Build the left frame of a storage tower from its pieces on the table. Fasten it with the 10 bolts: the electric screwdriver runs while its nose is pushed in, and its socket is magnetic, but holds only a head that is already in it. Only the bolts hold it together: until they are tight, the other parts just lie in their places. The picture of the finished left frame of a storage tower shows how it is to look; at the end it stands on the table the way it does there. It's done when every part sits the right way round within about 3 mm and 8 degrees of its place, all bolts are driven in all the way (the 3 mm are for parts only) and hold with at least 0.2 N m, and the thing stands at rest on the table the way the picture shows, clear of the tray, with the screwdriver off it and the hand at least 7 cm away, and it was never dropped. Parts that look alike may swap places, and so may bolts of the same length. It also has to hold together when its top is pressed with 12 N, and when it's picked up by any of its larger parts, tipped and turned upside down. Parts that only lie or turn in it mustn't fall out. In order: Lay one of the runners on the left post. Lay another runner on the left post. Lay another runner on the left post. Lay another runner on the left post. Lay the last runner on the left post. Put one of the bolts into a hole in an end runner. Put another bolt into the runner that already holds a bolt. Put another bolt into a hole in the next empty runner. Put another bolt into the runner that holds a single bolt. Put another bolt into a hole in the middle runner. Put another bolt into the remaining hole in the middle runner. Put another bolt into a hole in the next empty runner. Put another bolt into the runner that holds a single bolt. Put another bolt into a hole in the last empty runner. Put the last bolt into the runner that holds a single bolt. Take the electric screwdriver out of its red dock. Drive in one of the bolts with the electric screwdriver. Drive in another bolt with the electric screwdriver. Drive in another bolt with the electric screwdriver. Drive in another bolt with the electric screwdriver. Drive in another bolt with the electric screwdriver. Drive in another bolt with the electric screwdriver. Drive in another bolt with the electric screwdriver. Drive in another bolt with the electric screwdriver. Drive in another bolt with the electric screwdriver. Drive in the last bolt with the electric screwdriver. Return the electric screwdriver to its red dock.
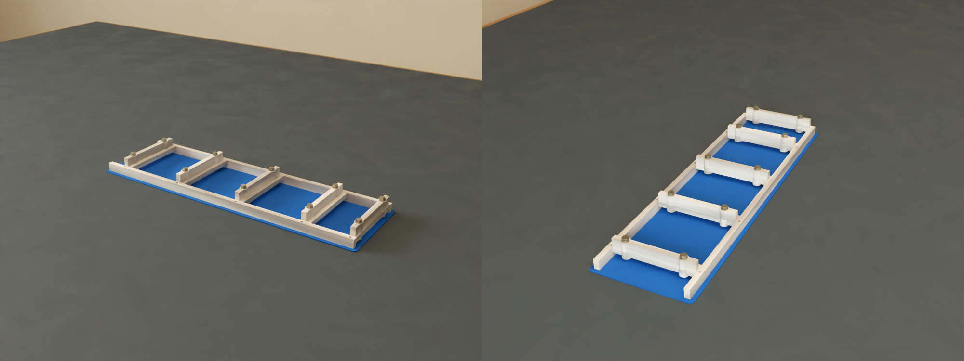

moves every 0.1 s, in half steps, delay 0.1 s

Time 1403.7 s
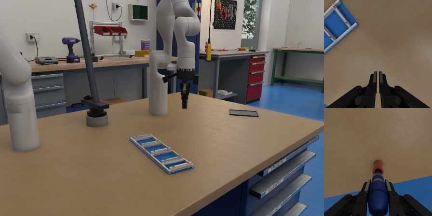C515 R323558397499600501547501412030e341434459 L527571526501600500514500599004e509428569

R500520500
R500512500
R500504500
hold
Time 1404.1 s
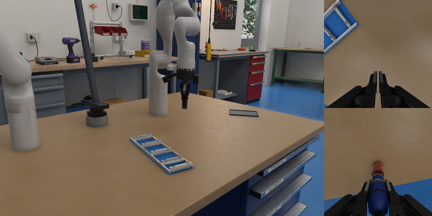C515 R323563397499600500547501412030e339435457 L527571526501600500514500599004e509428569

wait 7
R500500500
R500502500
R500506500
R499506499e503500494
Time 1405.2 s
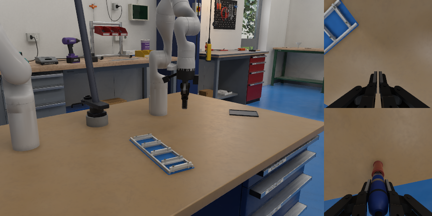C515 R323563397499600500547501412030e339435457 L527571526501600500514500599004e509428569

R497506500
R500498500
hold
R499496499
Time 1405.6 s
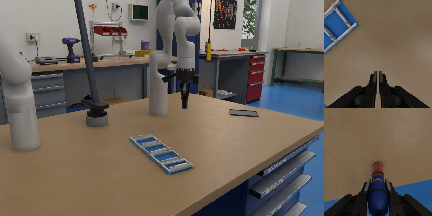C515 R323564397499600500547501412030e339435456 L527571526501600500514500599004e509428569

hold
hold
hold
hold
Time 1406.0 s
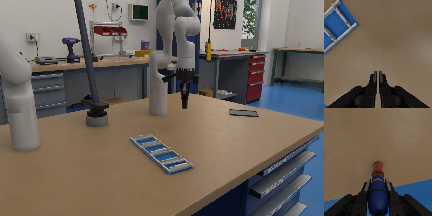C515 R323563397499600501547501412030e339435456 L527571526501600500515500599004e509428569

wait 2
R499500499499500501525 L500500500500500500540
L500500500500500500540
L500500500500500500540
L500500500500500500532
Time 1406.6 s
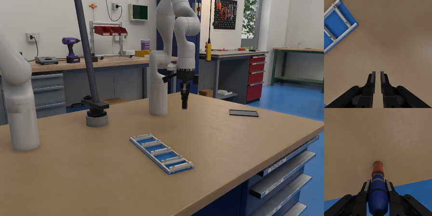C515 R323563397498600500547501412040e339435456 L527571526501600500515500599023e509428569

hold
hold
R500496500
R501486501
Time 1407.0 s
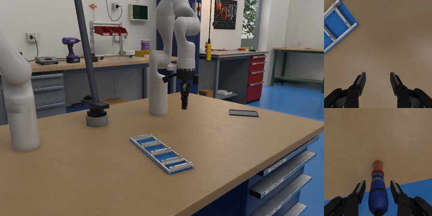C515 R323563397498600500547501412055e339435456 L527571526501600500515500599055e509428569

R500470500
R500452500
R500438500
R499430499
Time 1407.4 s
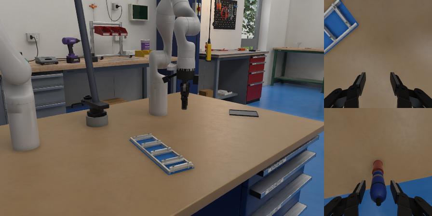C515 R323557397498600500547501412055e342433459 L527571526501600500515500599055e509428569

R500432500
R499434501
R501444501
R500460500
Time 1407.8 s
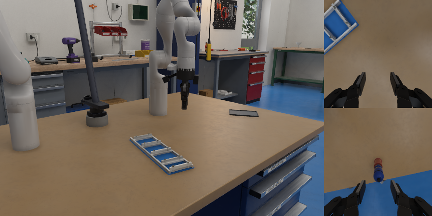C515 R323543397498600500547501412055e347430465 L527571526501600500515500599055e509428569

R500476500501500499500
hold
hold
hold
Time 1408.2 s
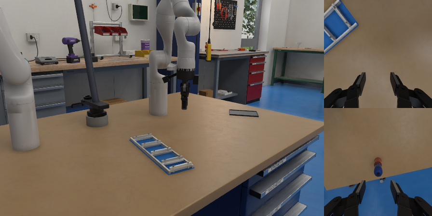C515 R323536397498600500547501412055e349430466 L527571526501600500515500599055e509428569

hold
R500500500
hold
hold
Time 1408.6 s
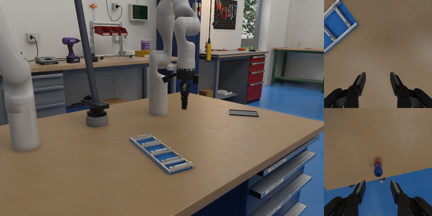C515 R323537397499600500547501412055e348430466 L527571526501600500515500599055e509428569

hold
hold
hold
hold
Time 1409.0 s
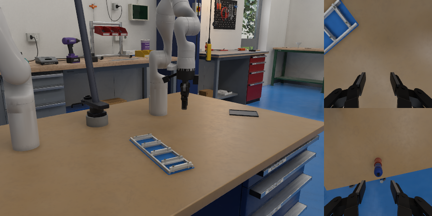C515 R323537397499600500547501412055e348430466 L527571526501600500515500599055e509428569

done
